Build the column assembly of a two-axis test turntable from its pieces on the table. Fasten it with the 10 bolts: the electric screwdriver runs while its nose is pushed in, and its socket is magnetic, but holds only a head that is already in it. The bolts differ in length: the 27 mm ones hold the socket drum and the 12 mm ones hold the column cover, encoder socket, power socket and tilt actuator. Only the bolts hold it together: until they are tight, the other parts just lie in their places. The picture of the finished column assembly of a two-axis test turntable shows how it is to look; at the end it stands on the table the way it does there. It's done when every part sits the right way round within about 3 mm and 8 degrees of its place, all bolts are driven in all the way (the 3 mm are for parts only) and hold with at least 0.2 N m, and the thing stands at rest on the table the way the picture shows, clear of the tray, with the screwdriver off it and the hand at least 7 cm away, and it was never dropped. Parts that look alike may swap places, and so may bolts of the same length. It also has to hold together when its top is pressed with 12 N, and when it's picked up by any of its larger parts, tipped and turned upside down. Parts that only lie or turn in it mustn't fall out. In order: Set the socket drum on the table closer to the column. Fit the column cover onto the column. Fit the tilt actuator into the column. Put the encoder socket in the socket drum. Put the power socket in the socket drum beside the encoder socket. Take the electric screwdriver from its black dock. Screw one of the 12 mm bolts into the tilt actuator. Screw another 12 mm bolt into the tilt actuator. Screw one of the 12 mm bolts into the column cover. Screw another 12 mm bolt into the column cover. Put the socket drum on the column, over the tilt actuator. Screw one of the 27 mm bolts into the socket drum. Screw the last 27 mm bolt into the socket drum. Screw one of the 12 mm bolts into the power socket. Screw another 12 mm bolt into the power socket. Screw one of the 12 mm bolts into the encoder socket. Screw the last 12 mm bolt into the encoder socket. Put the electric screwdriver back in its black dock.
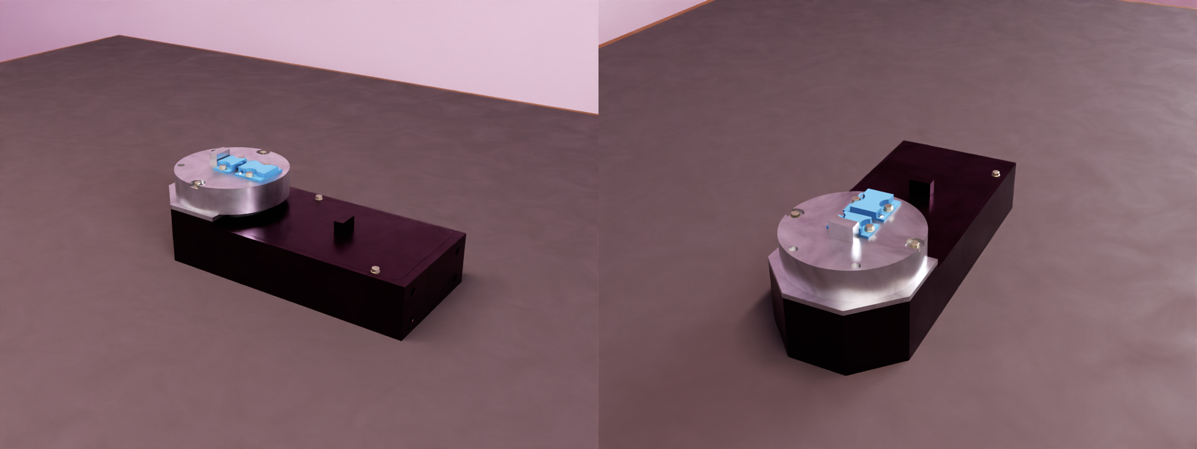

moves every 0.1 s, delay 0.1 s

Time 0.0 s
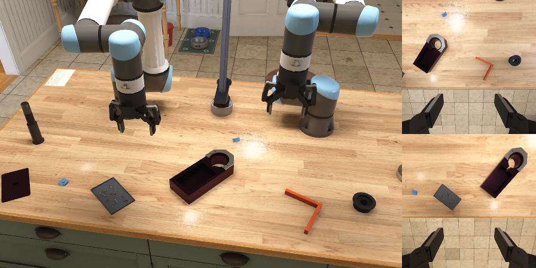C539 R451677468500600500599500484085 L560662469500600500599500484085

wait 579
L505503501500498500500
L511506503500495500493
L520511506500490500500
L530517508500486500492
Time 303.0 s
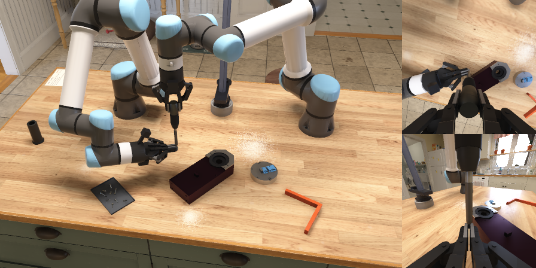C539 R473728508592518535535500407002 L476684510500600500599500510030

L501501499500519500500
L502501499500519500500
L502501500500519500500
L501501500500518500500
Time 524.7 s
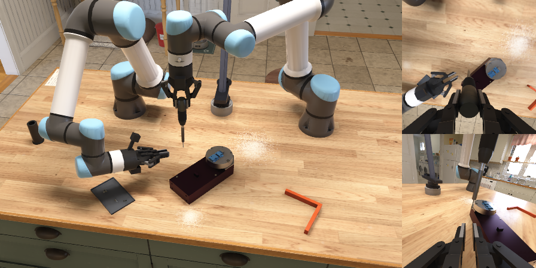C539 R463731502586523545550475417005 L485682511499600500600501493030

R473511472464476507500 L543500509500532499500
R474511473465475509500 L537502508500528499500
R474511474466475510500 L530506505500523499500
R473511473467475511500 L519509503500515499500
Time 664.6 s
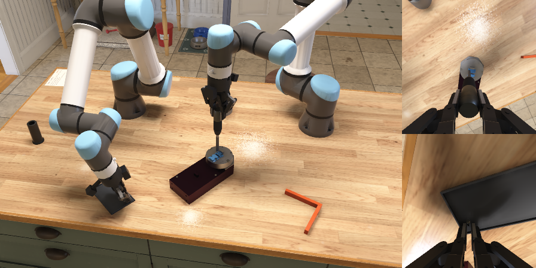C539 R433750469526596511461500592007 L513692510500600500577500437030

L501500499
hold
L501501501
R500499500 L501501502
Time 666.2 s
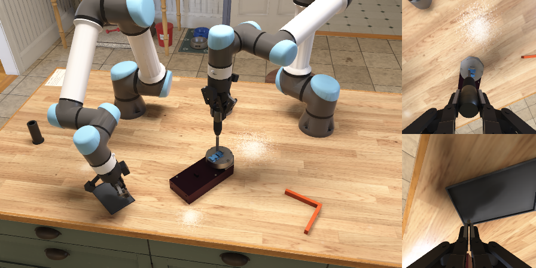C539 R433745469526596511461500592002 L513692510500600500578500437030

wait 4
L500498500
L500496500
L500495500
L500495500
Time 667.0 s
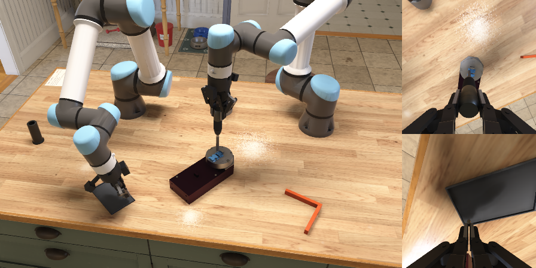C539 R433746469526596511461500592002 L513691510500600500577500437030

L500496500
hold
hold
hold
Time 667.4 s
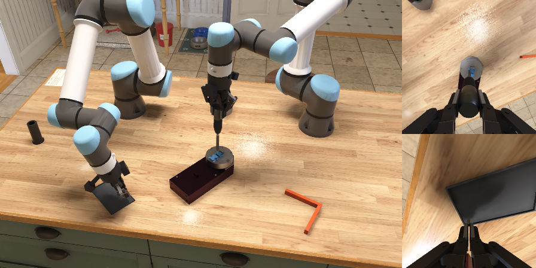C539 R433745469526596511461500592002 L513690510500600500577500437030

hold
hold
hold
hold
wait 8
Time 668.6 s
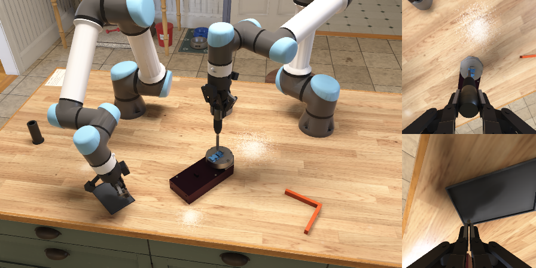C539 R433745469526596511461500592002 L513690510500600500577500437030

hold
hold
hold
hold
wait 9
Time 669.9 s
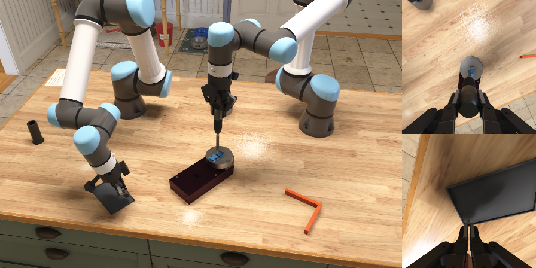C539 R433745469526596511461500592002 L513690510500600500577500437030

hold
hold
hold
hold
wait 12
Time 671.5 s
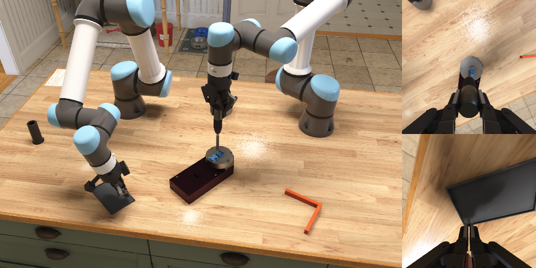C539 R433745469526596511461500592002 L513690510500600500577500437030

hold
hold
hold
hold
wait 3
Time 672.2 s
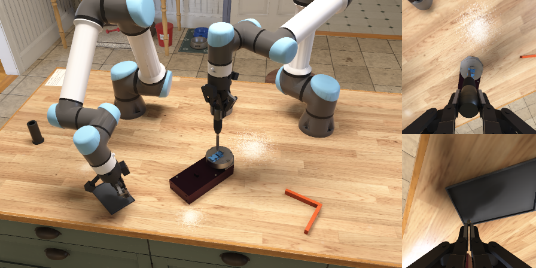C539 R433745469526596511461500592002 L513690510500600500577500437030

hold
hold
hold
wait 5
L500500500
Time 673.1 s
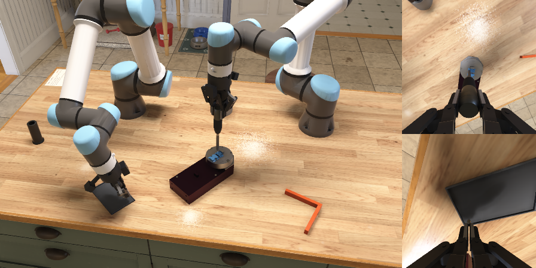C539 R433745469526596511461500592002 L513690510500600500577500437030

L499502501
L499503501
L499503500
L500502500
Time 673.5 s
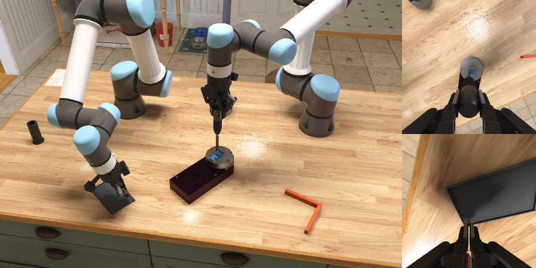C539 R433745469526596511461500592002 L513691510500600500577500437030

L500502500
hold
L500500499
hold
